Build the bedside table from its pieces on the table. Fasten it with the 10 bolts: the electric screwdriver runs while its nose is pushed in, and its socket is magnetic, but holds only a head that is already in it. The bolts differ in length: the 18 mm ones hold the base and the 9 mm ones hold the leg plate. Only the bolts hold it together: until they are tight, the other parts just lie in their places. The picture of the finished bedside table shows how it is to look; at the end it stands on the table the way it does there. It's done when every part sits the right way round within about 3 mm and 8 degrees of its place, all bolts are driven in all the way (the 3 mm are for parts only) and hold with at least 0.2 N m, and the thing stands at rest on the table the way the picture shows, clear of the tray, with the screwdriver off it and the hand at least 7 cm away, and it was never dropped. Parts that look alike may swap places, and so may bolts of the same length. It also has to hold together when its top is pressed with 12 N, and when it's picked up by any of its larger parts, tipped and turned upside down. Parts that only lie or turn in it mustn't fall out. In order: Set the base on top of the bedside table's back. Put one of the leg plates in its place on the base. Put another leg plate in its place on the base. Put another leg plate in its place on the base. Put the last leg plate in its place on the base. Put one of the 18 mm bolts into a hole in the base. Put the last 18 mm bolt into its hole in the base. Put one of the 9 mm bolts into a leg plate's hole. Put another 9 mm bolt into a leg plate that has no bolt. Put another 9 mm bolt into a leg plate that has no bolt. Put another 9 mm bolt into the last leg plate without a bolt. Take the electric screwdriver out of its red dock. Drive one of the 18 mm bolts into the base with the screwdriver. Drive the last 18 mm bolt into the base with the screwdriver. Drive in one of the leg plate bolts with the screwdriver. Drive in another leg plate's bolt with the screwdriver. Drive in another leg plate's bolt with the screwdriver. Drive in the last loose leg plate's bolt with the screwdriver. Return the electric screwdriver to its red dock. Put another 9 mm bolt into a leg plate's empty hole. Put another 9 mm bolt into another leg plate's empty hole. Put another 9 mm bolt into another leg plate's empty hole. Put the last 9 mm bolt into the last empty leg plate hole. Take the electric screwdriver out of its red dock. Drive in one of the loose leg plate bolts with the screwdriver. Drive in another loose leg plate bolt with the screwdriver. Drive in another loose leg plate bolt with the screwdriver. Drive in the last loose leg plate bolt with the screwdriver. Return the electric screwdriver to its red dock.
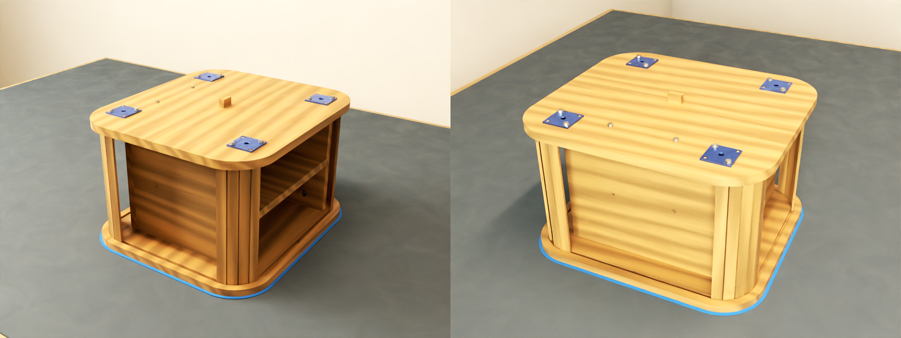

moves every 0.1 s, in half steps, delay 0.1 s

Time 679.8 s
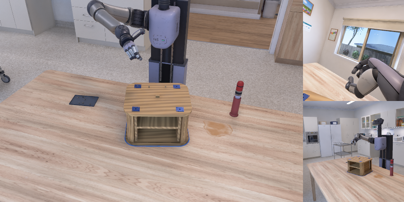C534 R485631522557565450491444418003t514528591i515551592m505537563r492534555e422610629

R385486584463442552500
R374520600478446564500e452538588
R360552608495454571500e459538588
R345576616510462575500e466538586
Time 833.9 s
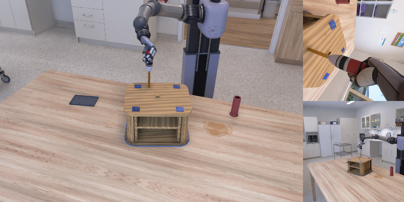C534 R493645542463565434588502453000t515544599i517547606m504536600r489540602e502614653

R500508500
hold
R500510500
hold
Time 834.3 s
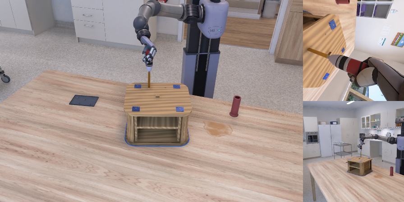C534 R493645542463565434588502453000t515544599i517547606m504536600r489540602e502614653

hold
hold
hold
Rt509523484
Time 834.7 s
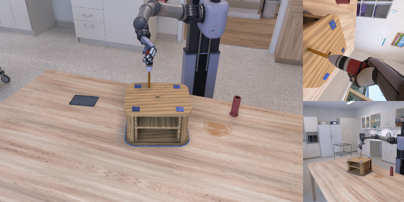C534 R493645542464565434588502453000t515544599i517547605m504536600r489540602e502615653

hold
hold
hold
R501510498
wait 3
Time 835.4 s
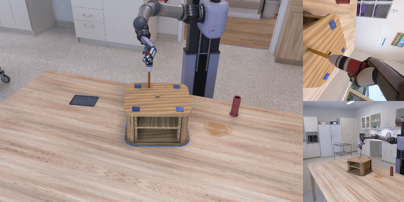C534 R493645542463565434588502453000t515544599i517547606m504536600r489540602e502615653

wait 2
Re509476498
hold
R498508499
Ri499470483
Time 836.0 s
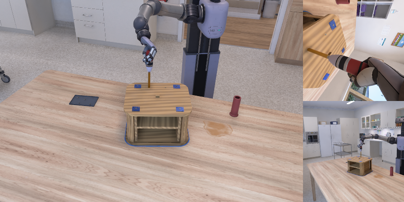C534 R493645542463565434588502453000t515544599i517547606m504536600r489540602e503611652

R498504499
R498498499
R501488498
R501478498
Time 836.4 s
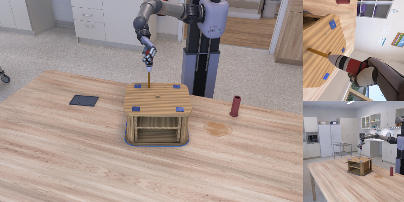C534 R493644542463565434588502453000t516543600i517547606m504536600r489540602e504611652

R494472500500504500500
R482466505500512500500i499470482
R470466512500524500500
R452478516499536502500
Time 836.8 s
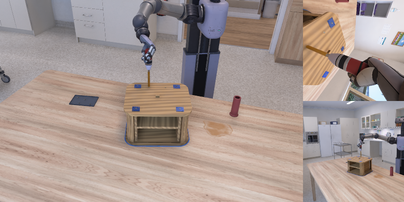C534 R490641541461565435586502450000t516543600i517547606m504536600r489540602e504609653

R440488514500542500500
R434494513500544500500
R445496512500538500500
R462500510500528500500t507523484
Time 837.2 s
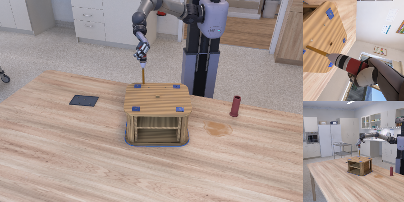C534 R479640544446565447572502431000t516543600i517547606m504536600r489540602e505605654

R479502507
R490502506500508500500
hold
hold
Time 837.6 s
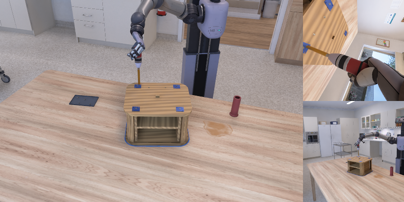C534 R476640544443565450567502426000t516543600i517547606m504536600r489540602e506604654

hold
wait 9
R502496501
R498494499
R497494497
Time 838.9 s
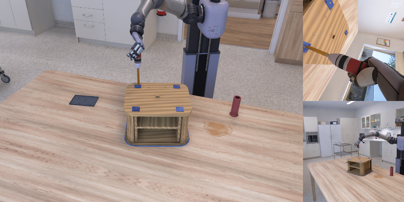C534 R476641544443565450567502426000t516543600i517547606m504536600r489540602e506604653

R497492497
R498494499
hold
hold
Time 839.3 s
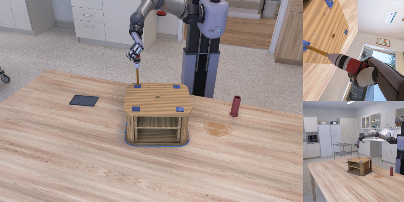C534 R475640544443565450567502426000t516543600i517547606m504536600r489540602e506605652

Rt506523485
hold
hold
hold
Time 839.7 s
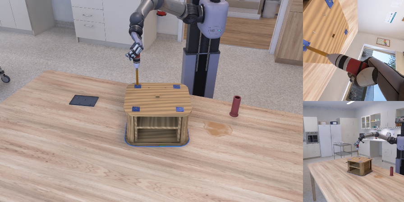C534 R475640544443565450567502426000t515543600i517547606m504536600r489540602e506605652

Rt507523484
hold
hold
hold
hold
hold
hold
hold
hold
hold
hold
hold
Rt507523485
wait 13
R504498507
R505500512
R506502516
R504500516
R504500514499500502500
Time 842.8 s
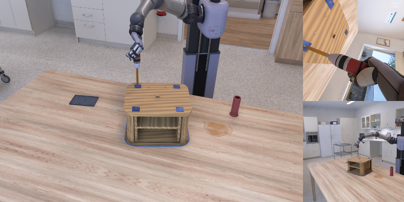C534 R475641545443565450567502425000t515543600i517547606m504536600r489540602e505604654

R504502509
R505504505
R503504503
R503504503
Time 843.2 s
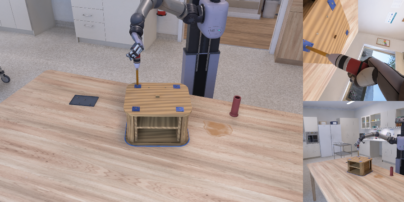C534 R475642546442564450567502425000t515543600i517547606m504536600r489540602e505604655

hold
R503502503
R503502503
R503502503
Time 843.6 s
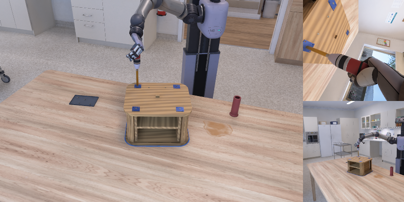C534 R475643546442564450567502425000t515543600i517547606m504536600r489540602e505604655

R503504503
hold
R504506501t508523484
R502510501
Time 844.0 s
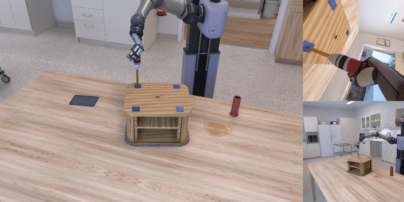C534 R475643546442565450567502425000t515543600i517547606m504536600r489540602e505604655

R502512501
R502512501
R502512501500500500500
hold
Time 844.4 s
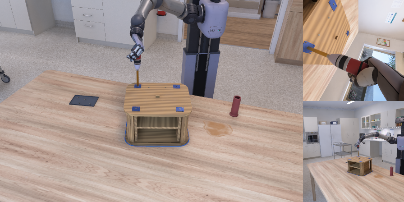C534 R476644546442565450567502426000t515543600i517547606m504536600r489540602e505605655

hold
hold
hold
hold
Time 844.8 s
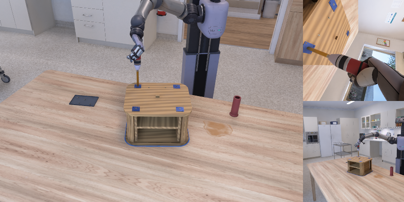C534 R476644546443565450567502426000t515543600i517547606m504536600r489540602e504605655

R500502500
R500498500
R498492499
R498486499
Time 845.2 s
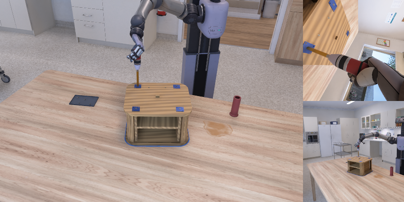C534 R475643546443565450567502426000t515543600i517547606m504536600r489540602e505605655

R500480500
R502474501
R506472500t507523485
R511476497
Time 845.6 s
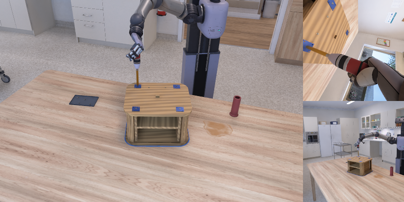C534 R475641546442565450567502425000t516543600i517547606m504536600r489540602e505604655

R517484490
R521492485
R518494486
R515494490
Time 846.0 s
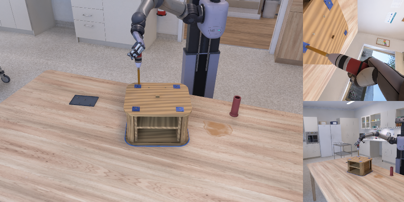C534 R477640544442565450567502425000t516543600i517547606m504536600r489540602e507603653

hold
hold
hold
hold
hold
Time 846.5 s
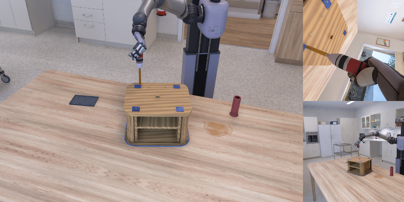C534 R478640543442564450567502425000t516543600i517547606m504536600r489540602e507603652

hold
hold
hold
hold
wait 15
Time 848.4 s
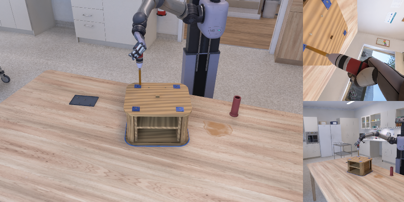C534 R478640543442564450567502425000t516543600i517547606m504536600r489540602e507603652

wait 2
R503498503
R503498505498500499500
R503500505
R503500505
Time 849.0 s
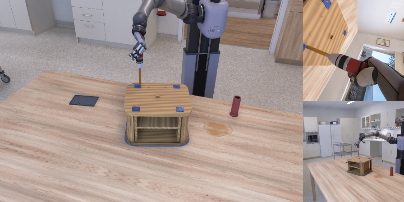C534 R478640543442564450567502425000t516543600i517547606m504536600r489540602e507603653

R503502505500500500500
hold
R503502503
R503502503
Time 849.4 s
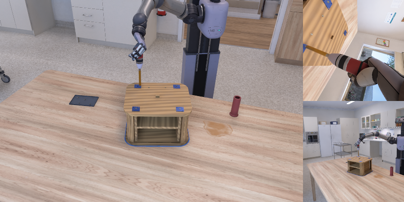C534 R478641543442564450567502425000t516543600i517547606m504536600r489540602e507603653

hold
hold
hold
R503498503
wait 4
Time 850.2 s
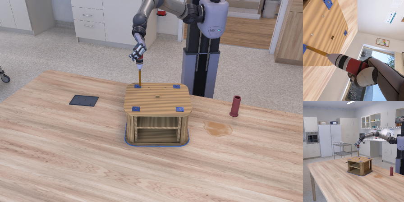C534 R478641543442564450567501425000t515543600i517547606m504536600r489540602e507603653

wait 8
R502498499
R500500492
R499500489
hold
R501504496
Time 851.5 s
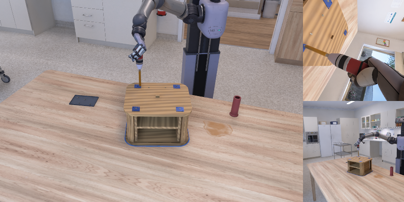C534 R478641542442564450567502425000t515543600i517547606m504536600r489540602e507604651

R501508498
R500510500
R501512498
hold
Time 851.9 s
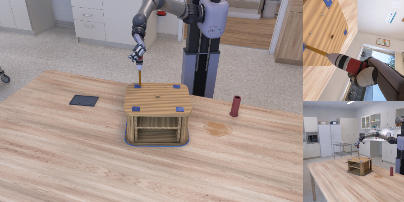C534 R478642542442564450567501425000t515543600i517547606m504536600r489540602e507605651

hold
hold
hold
hold
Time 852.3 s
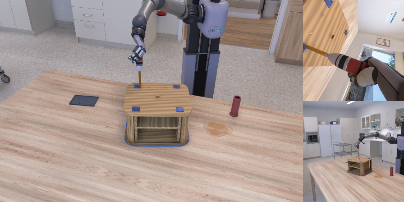C534 R478643541442565450567501425000t515543600i517547606m504536600r489540602e507605651

hold
hold
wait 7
R503504505
R504506507
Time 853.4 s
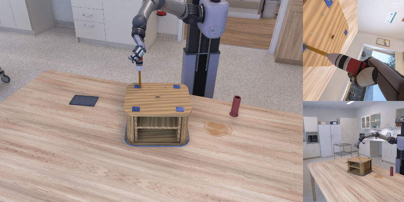C534 R478643541442564450567501425000t515543600i517547606m504536600r489540602e507605651

R506506510
R506506510
R504506507
hold
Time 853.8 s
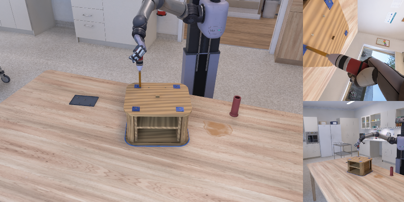C534 R478643543442564450567501425000t515543600i517547606m504536600r489540602e507604652

R501506502
hold
hold
R502508501
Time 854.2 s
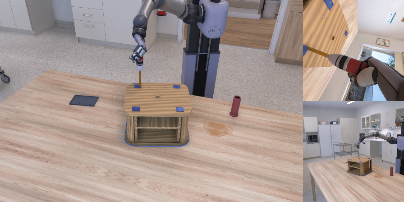C534 R479643543442564450567501425000t515543600i517547606m504536600r489540602e506604653

hold
Rt508523484
hold
hold
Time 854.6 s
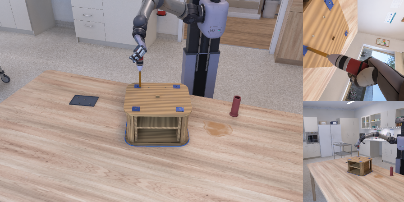C534 R479643543442564450567501425000t515543600i517547606m504536600r489540602e506604653

R500508500
hold
hold
hold
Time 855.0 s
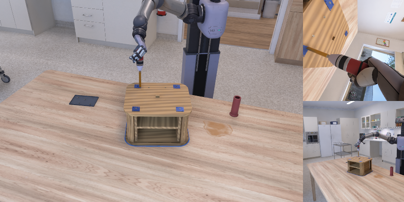C534 R479643543443564450567501425000t515543599i517547606m504536600r489540602e506604653

hold
hold
R500508500
hold
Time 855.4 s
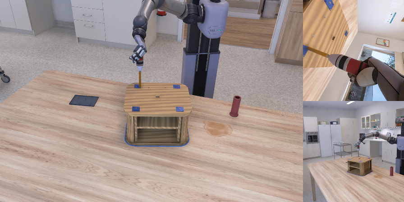C534 R479643543443564450567501425000t515543599i517547606m504536600r489540602e506604653

hold
R500508500
hold
hold
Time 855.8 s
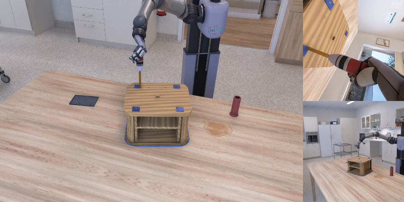C534 R479644543443564450567501425000t515543599i517547606m504536600r489540602e506604653

R502508501
hold
hold
R500508500
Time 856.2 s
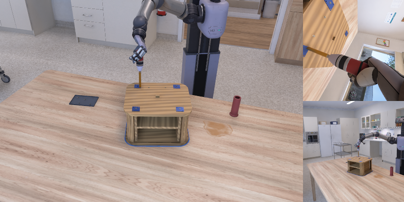C534 R479644543443564450567501425000t515543599i517547606m504536600r489540602e506604653

hold
R500508500
hold
hold
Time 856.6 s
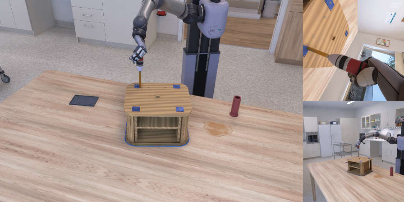C534 R479644543443564450567501425000t515543599i517547606m504536600r489540602e506604653

R500508500t508523485
hold
R500508500
hold
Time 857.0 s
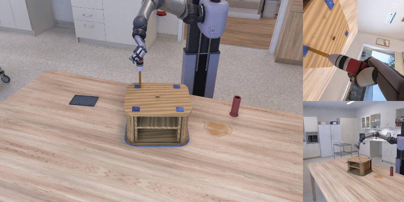C534 R479644543443564450567501425000t515543600i517547606m504536600r489540602e506604653

hold
Rt508523484
R500508500
hold
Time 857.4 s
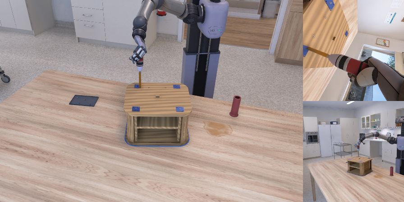C534 R479644543443565449567501425000t515543600i517547606m504536600r489540602e506604653

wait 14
Rt508523485
hold
hold
hold
Rt508523484
hold
hold
hold
hold
hold
hold
hold
R500506500
R500500500
R500494500
R502486501e506488500
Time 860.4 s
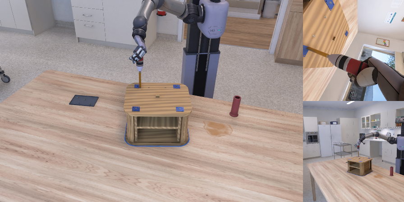C534 R478644543443565450567501425000t515543600i517547606m504536600r489540602e506604653

R502478501
R504464501
R503450503t508523485
R505452505
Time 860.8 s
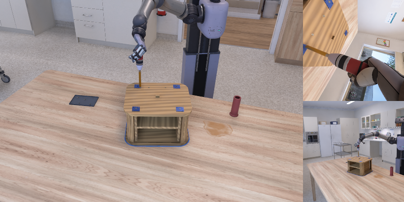C534 R478640543442564450567502425000t516543600i517547606m504536600r489540602e508602653

R503464505
hold
R501488502
hold
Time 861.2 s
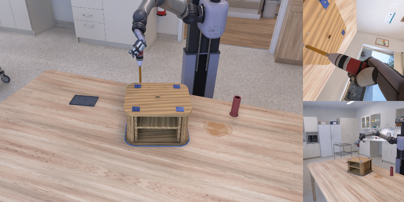C534 R478636543442564450567502425000t516543600i517547606m504536600r489540602e508601653

hold
hold
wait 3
B501500498
B505502492
